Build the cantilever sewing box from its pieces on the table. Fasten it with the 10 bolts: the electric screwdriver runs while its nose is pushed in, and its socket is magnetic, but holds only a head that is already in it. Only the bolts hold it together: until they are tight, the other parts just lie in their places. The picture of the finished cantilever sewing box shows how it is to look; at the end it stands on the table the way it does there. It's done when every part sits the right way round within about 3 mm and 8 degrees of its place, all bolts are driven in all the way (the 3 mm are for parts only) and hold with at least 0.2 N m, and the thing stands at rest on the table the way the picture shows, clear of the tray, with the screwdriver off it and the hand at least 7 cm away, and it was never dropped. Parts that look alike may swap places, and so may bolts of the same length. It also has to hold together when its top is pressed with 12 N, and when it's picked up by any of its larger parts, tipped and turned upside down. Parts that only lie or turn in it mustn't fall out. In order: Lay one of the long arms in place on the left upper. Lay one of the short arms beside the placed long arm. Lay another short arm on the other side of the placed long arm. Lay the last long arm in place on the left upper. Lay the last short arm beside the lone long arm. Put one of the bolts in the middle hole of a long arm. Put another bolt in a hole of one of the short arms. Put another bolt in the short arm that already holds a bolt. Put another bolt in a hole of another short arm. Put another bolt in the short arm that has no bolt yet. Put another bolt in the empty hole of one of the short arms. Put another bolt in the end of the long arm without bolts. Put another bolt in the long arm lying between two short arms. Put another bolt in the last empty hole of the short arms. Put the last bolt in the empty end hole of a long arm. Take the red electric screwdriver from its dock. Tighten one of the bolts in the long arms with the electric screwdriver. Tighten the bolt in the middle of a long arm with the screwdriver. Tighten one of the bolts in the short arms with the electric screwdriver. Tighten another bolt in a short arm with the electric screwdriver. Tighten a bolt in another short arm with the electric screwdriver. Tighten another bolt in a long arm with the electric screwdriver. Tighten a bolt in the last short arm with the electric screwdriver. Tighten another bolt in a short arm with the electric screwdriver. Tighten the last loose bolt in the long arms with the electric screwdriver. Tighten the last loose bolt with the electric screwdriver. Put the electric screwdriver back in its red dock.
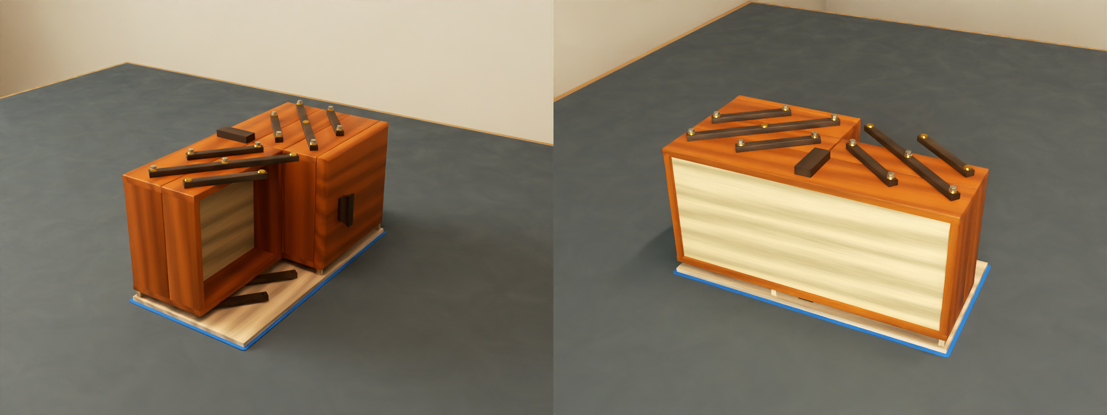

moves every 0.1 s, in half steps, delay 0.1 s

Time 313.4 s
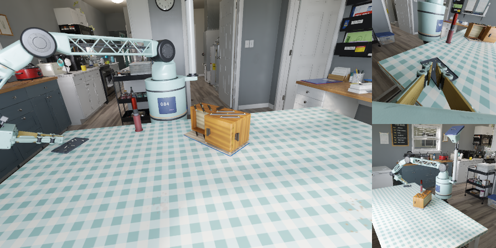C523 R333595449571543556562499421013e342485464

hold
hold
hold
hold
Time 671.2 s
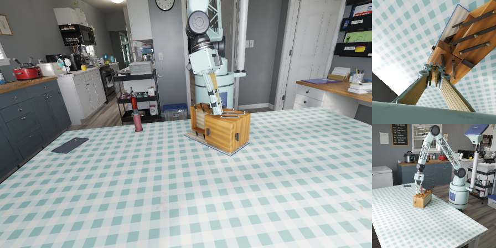C523 R533559427521595478548510587005e528368487

R500510500
R501512498
hold
R500504500
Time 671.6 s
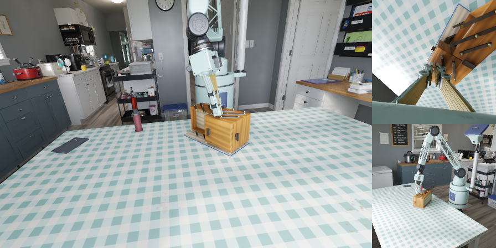C523 R533560427521595478548510587005e527369486

hold
hold
hold
hold
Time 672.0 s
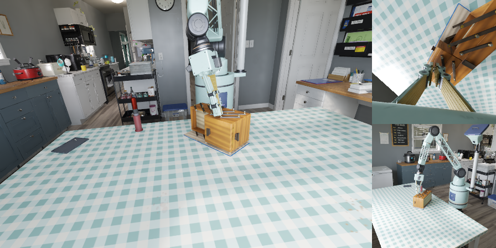C523 R533560427521595478548510587005e527369486

hold
hold
hold
hold
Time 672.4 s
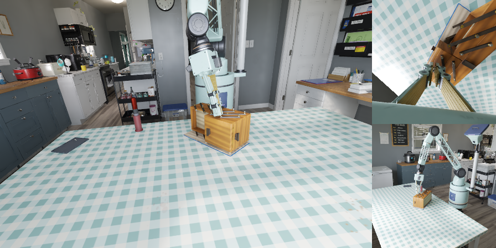C523 R533560427521595478548510587005e527369486

hold
hold
hold
hold
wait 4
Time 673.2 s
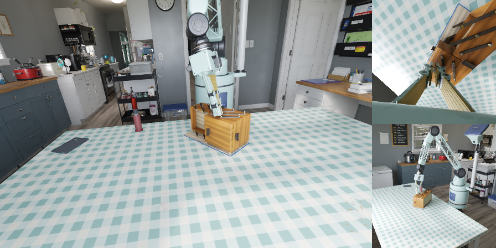C523 R533560427521595478548510587005e527369486

hold
hold
hold
hold
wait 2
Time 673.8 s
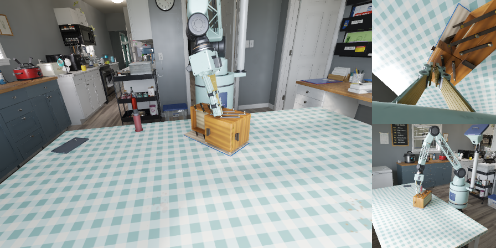C523 R533560427521595478548510587005e527369486

hold
hold
hold
hold
hold
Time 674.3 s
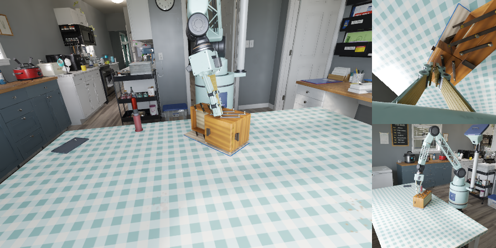C523 R533560427521595478548510587005e527369486

hold
hold
hold
hold
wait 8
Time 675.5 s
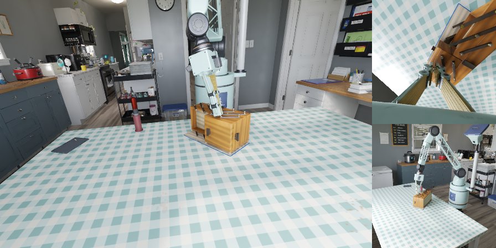C523 R533560427521595478548510587005e527369486

hold
hold
hold
hold
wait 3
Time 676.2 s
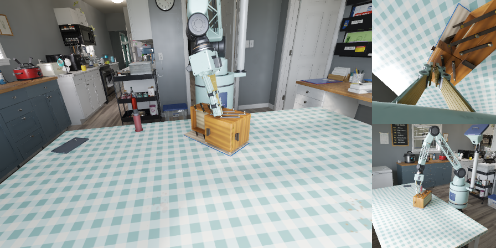C523 R533560427521595478548510587005e527369486

hold
hold
hold
hold
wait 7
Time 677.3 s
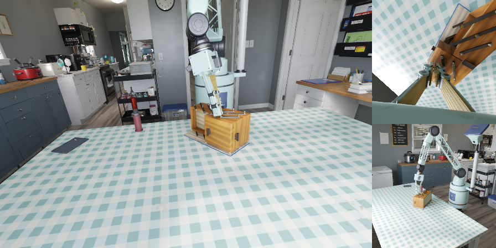C523 R533560427521595478548510587005e527369486

hold
hold
hold
hold
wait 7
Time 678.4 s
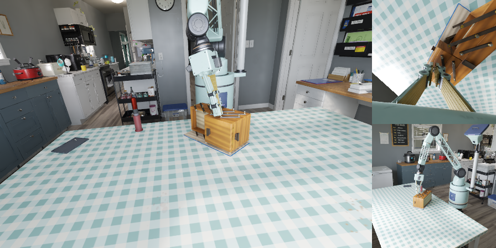C523 R533560427521595478548510587005e527369486

R500502500
R500496500500500500500
R501494498
R503494500
R503498500500500503500
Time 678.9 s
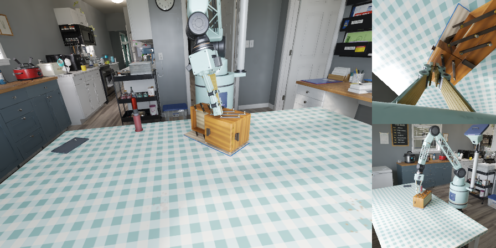C523 R534560427521595478548510587005e528369487

hold
hold
hold
hold
hold
